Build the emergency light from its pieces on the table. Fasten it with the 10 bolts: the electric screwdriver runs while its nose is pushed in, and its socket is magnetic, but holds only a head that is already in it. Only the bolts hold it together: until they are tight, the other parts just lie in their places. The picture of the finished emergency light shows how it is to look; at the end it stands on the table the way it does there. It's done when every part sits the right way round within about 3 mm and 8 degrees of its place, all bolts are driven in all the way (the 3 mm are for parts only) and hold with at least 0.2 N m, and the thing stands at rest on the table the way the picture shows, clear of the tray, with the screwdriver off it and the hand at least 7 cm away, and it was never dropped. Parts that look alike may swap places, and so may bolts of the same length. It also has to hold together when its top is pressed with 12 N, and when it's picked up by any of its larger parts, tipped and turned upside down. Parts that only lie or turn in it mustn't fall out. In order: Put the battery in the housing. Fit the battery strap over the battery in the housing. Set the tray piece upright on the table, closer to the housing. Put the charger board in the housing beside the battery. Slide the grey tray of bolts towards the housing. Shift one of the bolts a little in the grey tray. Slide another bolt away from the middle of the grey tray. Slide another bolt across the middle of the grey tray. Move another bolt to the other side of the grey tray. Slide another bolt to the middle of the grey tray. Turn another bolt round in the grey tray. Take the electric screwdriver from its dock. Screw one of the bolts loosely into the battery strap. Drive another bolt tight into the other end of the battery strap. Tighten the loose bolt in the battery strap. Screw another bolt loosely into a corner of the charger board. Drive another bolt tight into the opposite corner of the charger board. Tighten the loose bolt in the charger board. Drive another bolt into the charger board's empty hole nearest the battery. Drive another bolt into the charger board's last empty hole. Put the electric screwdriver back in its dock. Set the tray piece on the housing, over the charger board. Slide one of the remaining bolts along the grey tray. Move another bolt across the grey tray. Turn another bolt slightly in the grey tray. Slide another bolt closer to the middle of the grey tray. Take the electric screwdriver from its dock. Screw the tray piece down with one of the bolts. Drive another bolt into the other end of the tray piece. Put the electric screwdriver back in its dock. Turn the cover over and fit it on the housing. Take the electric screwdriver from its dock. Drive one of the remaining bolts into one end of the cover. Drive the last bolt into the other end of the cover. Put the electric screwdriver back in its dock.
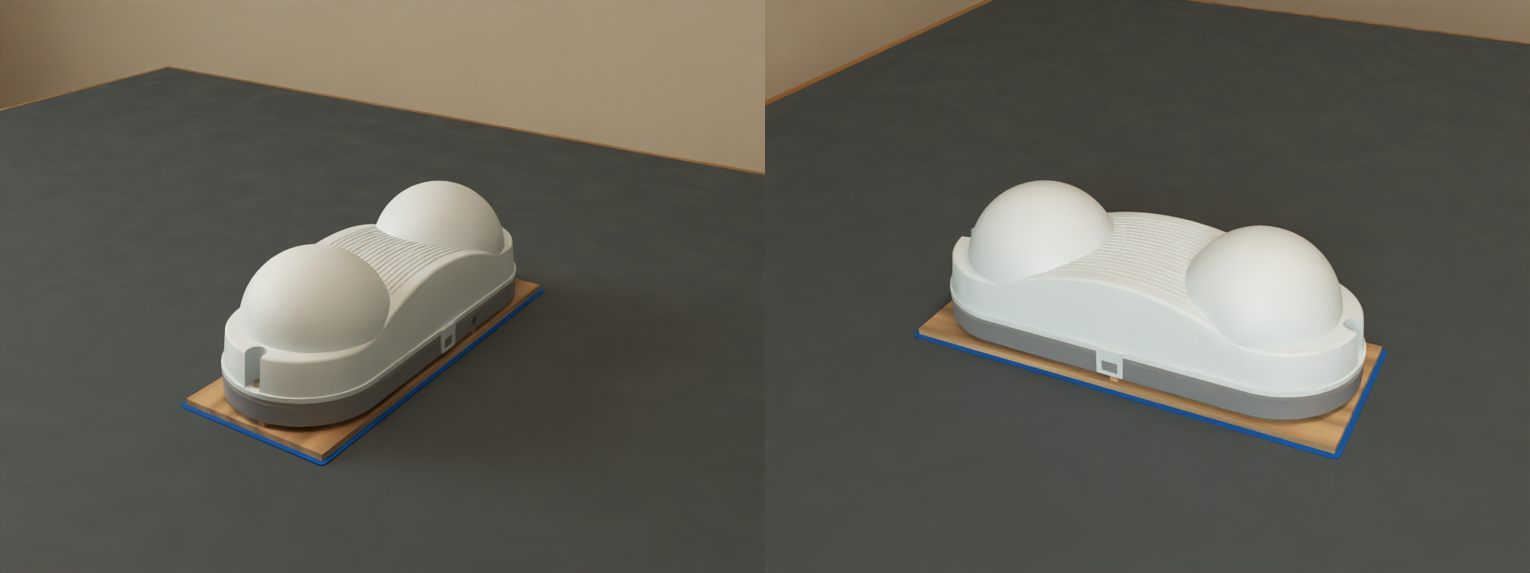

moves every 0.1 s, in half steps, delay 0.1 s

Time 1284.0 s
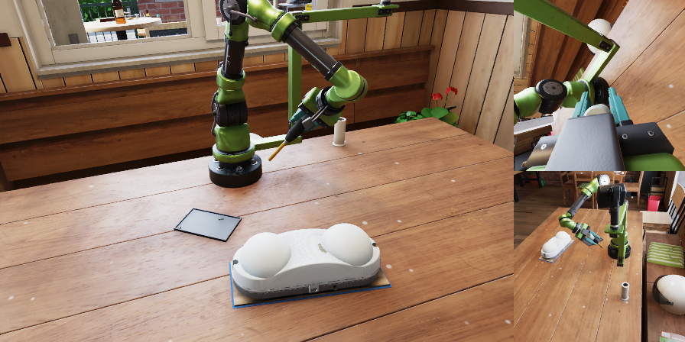C529 R525592479458562567574565486035e490513470

R447534430487510522500
R447536428487510522500
R447536428487510522500
R446536426487510522500
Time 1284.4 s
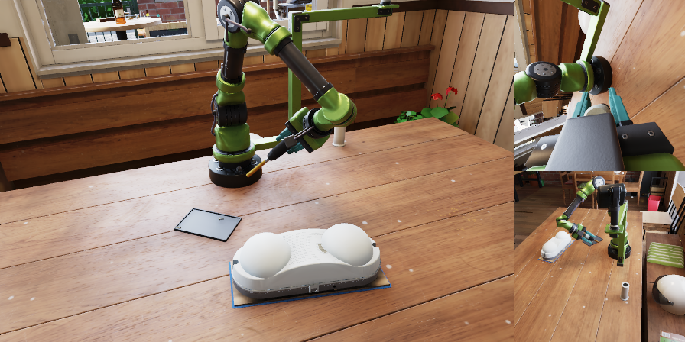C529 R513600463453561564561575473035e490516463

R444536427486510521500
R444538427486510521500
R443540426486510521500
R441540431486508521500
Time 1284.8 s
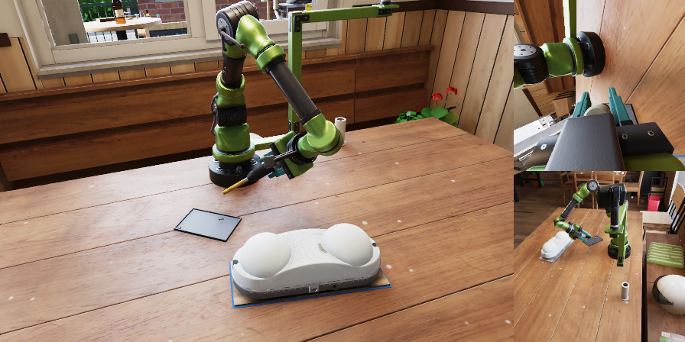C529 R501608447449560562546580461035e489521454

R442538437487508518500
R445536447490506512500
R448536459493504508500
R455534473
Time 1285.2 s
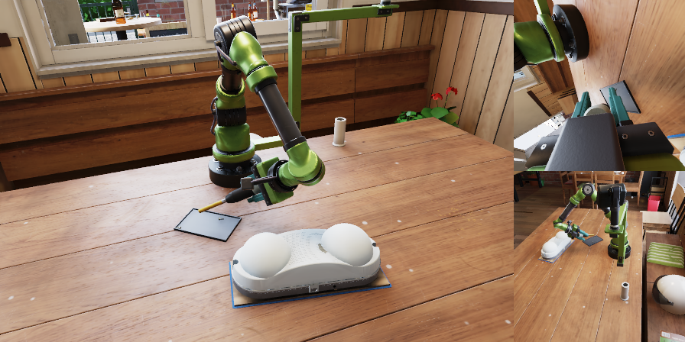C529 R488617434446559560534581452035e488528445

R462532486
R471528495498500501500
R479524499
R491514500
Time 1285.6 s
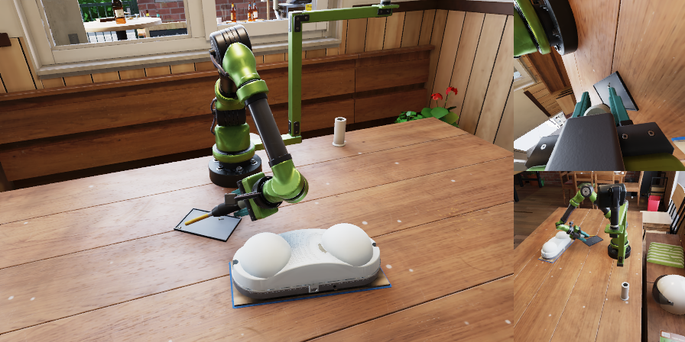C529 R480624431446559560533581451035e485531441

R498504501
hold
hold
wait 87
R497502499
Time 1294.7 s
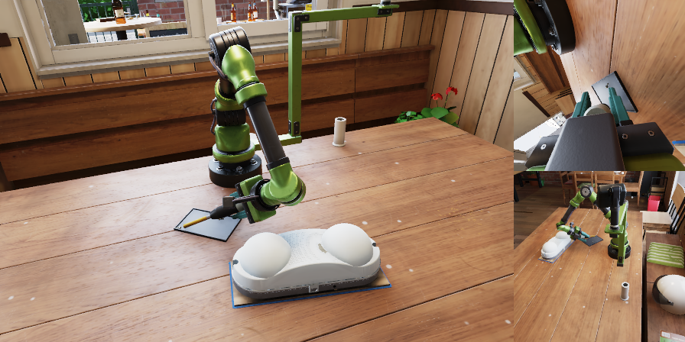C529 R480625431446559560533581451035e485532440

R496506500
R494506501
R494502501
R493500499
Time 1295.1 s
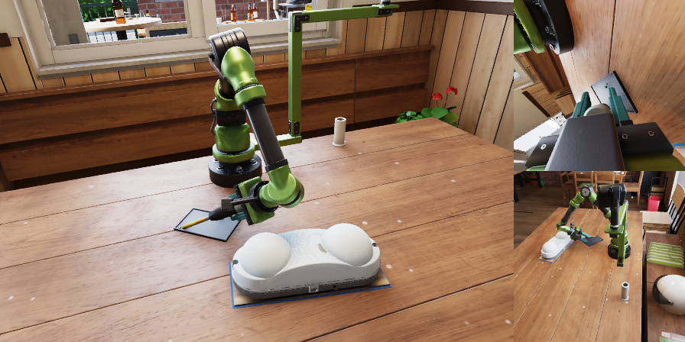C529 R479626431445559560533581451035e485533440

R491498500
R493500499497502499500
R496500497492506502500
R499502494485510501500
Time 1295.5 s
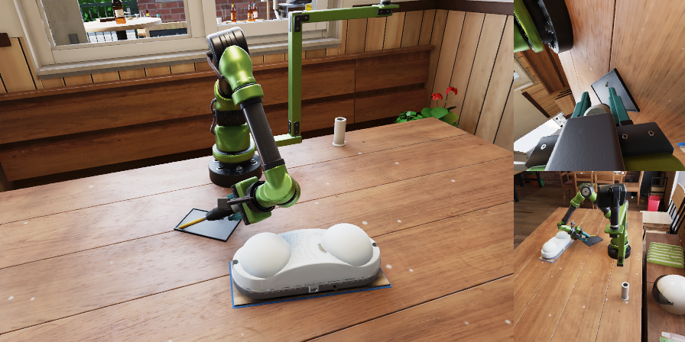C529 R477626431446559560532580450035e484532440

R500502491477516503500
R499504489470518503500
R499506489469520504500
R499506489467518505500
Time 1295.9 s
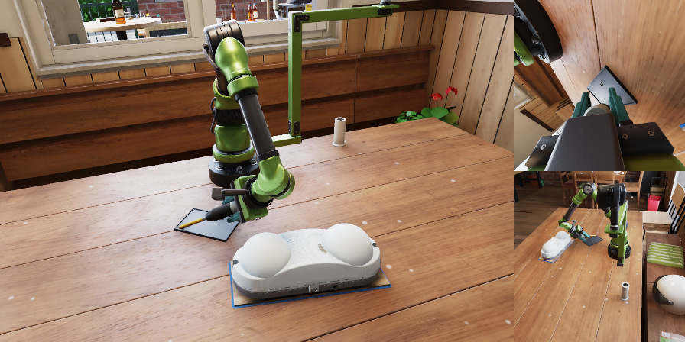C529 R477627430451568555525571434035e482529443

R498506492465516506500
R498504492465516506500
R498504492465516506500
R498504492465516506500
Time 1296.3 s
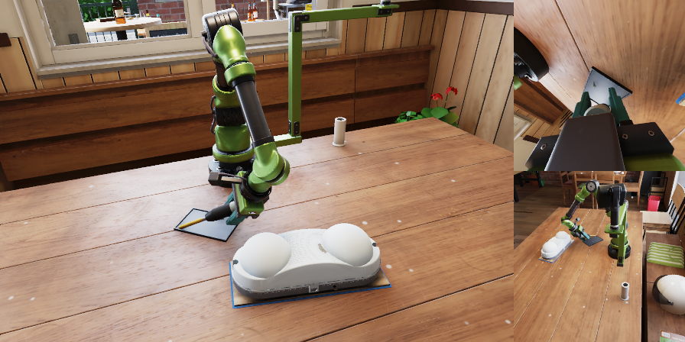C529 R478628427456580540511550414035e481524449

R498504492467516505500
R497502495478510504500
hold
hold
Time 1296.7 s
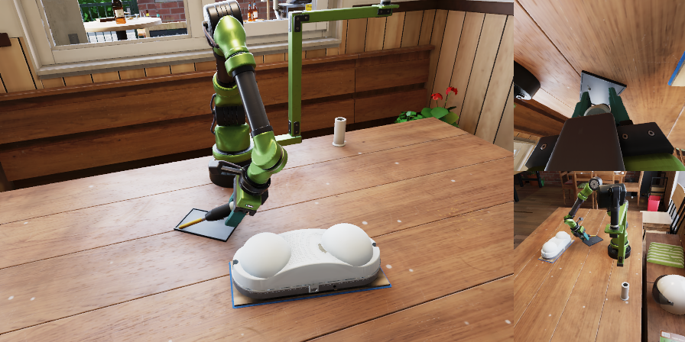C529 R478629426457585529502532405035e482520455

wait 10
R497500499499500503500
R496502497488506504500
R497502495474512506500
R498500492467514505500
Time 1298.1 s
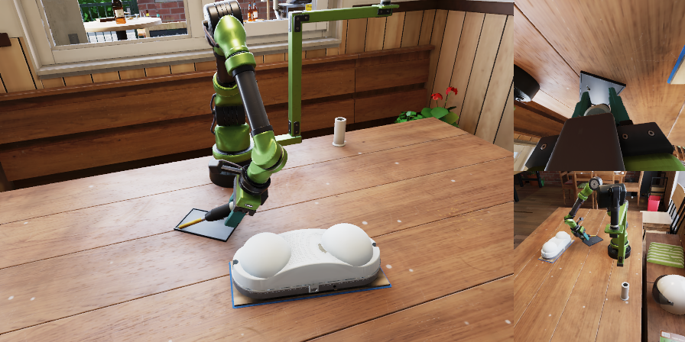C529 R478629426456586526499528404035e482519455

R500500491466516503500
R499500489467516505500
R500500491467516505500
R498498492464516504500
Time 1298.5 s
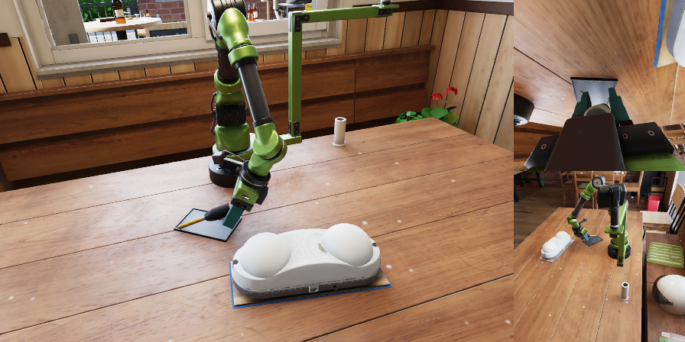C529 R477629424454589509487503401035e483516461

R498498492466516503500
R499500494479510502500
R499500498494504501500
hold
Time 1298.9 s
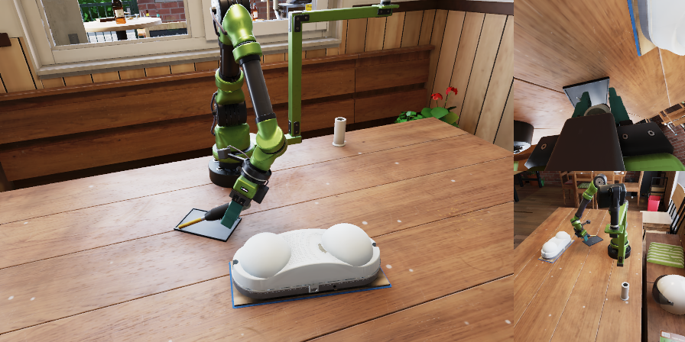C529 R477629422452587493477480405035e485514465

R500500500
hold
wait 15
R500496500
R503492501
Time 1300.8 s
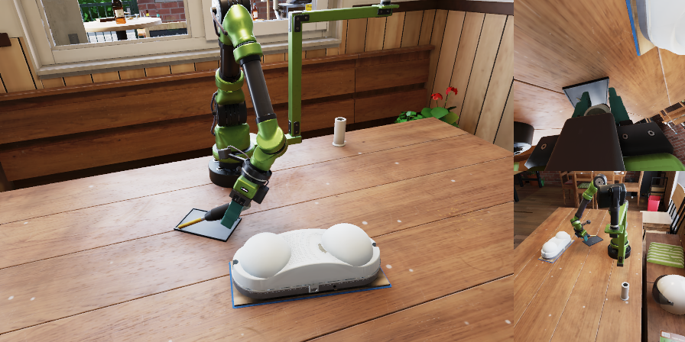C529 R477629422452587493477480405035e485515465

R510490506
R519490515
R526494521
R527496522
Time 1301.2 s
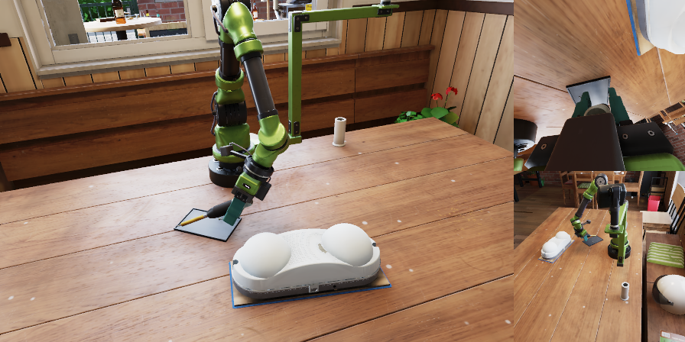C529 R479627424452587493476480405035e486514467

R521496514
R510496506
hold
hold
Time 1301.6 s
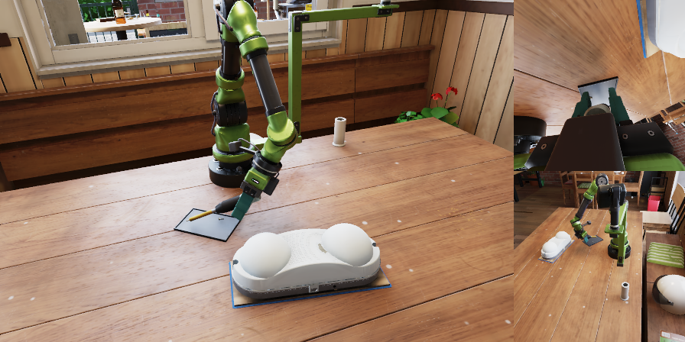C529 R483627427452587493476480405035e487513469

hold
hold
hold
hold
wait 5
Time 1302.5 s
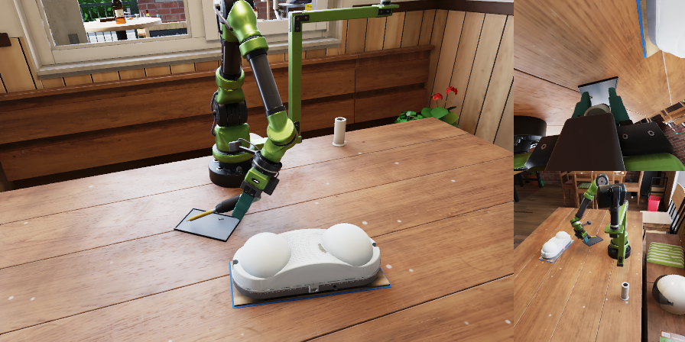C529 R483627427452587493476480405035e487513469

hold
hold
hold
hold
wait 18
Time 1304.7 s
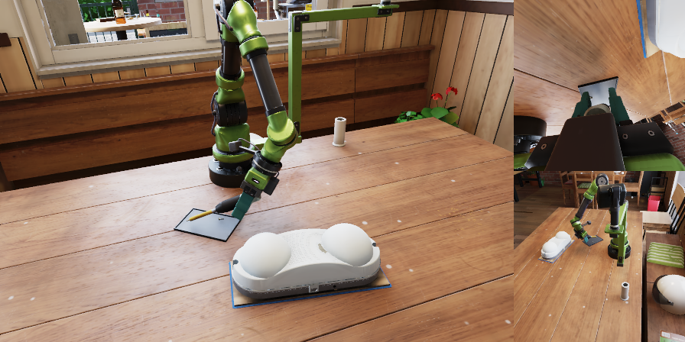C529 R483627427452587493476480405035e487513469

hold
hold
hold
hold
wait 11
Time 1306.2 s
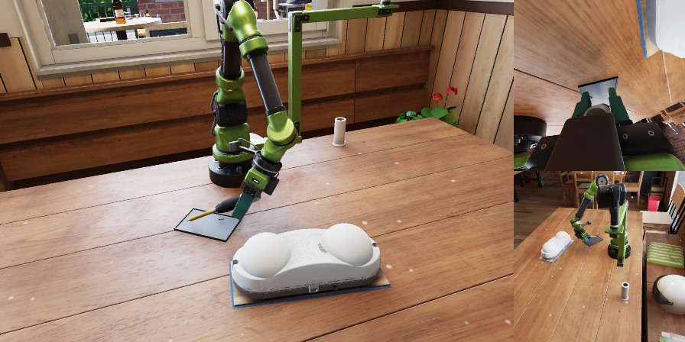C529 R483627427452587493476480405035e487513469

hold
hold
hold
hold
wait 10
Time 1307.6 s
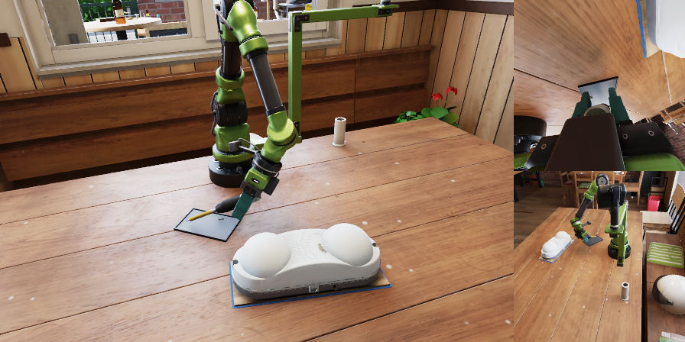C529 R483627427452587493476480405035e487513469

hold
hold
hold
hold
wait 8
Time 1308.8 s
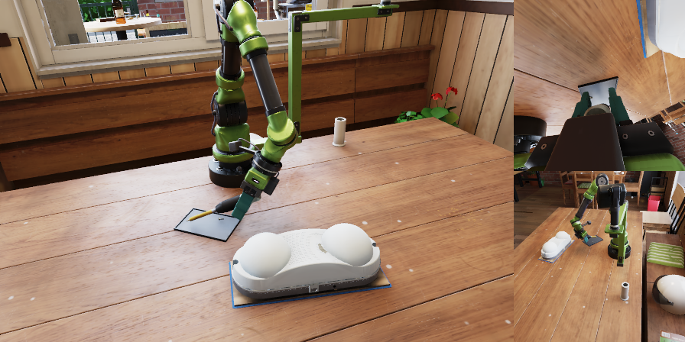C529 R483627427452587493476480405035e487513469

hold
hold
hold
hold
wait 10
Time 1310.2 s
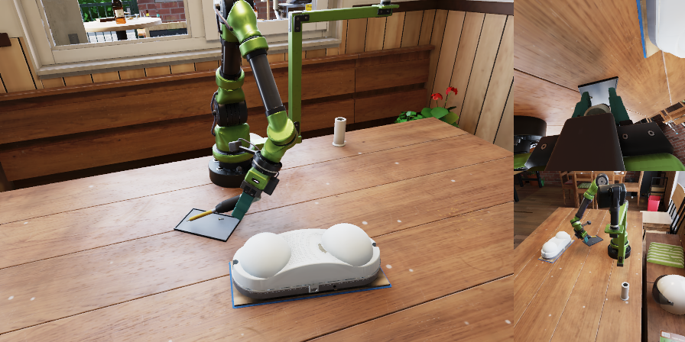C529 R483627427452587493476480405035e487513469

hold
R500492496
R504468485504504498500
R507446470507510492500
R510440448512516483500
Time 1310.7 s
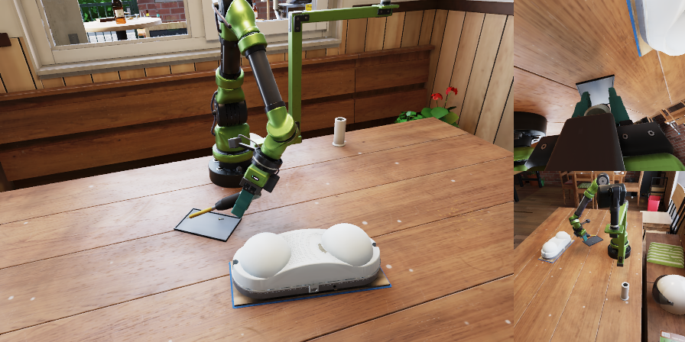C529 R484622425453588496474482405035e486513470

R511440432517518476500
R509440424515518468500
R507440420511518463500
R506440423506516459500
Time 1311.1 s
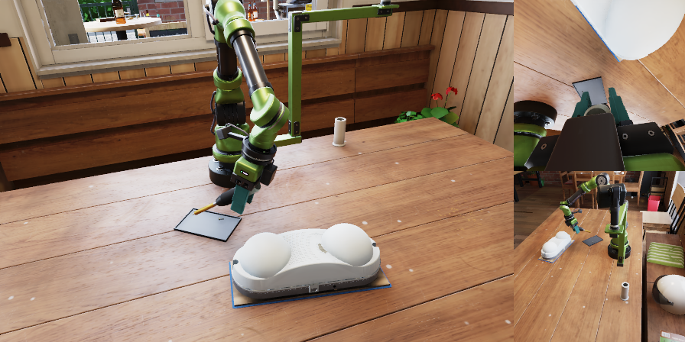C529 R486609410474596512459500409035e482513467

R506440428501514457500
R502440432494510456500
R499442440488508457500
R497444450482506460500
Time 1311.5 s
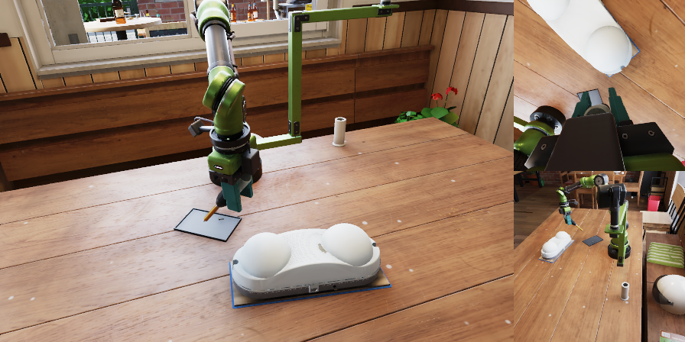C529 R488596394508599512453515413035e475516461

R498448456477504462500
R501452462472504462500
R502460468470504466500
R505468473467504469500
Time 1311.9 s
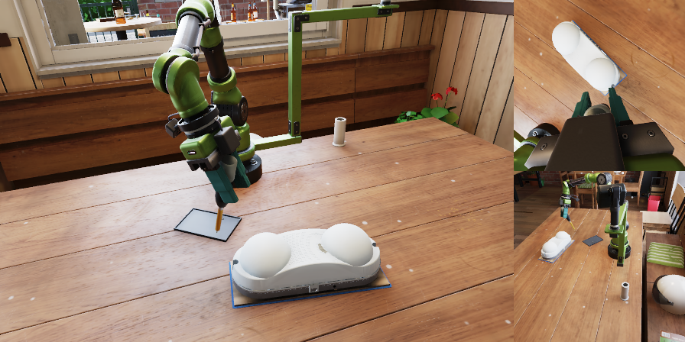C529 R488585384538592493454513412035e469515463

R507482479467502474500
R506504481473502482500
R508524485484502490500
R505532493494500496500e485506492
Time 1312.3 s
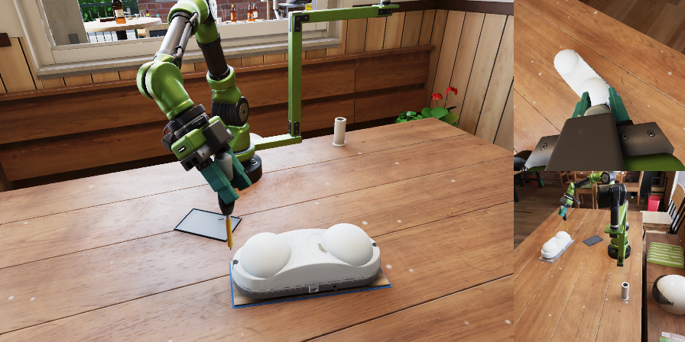C529 R489583380552581474454502411035e467513469

R502530499
R499518503500500500500
hold
hold
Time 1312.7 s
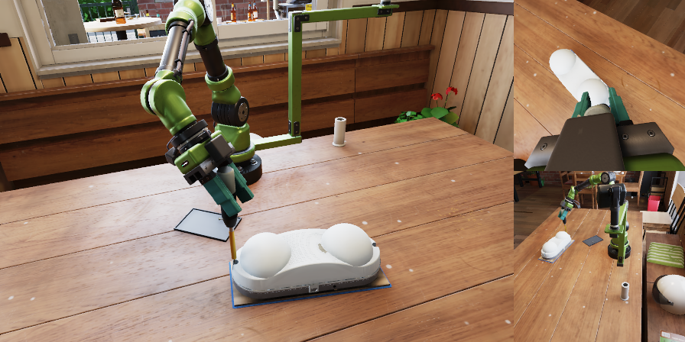C529 R490589379554580472454500411035e464514467

hold
hold
hold
hold
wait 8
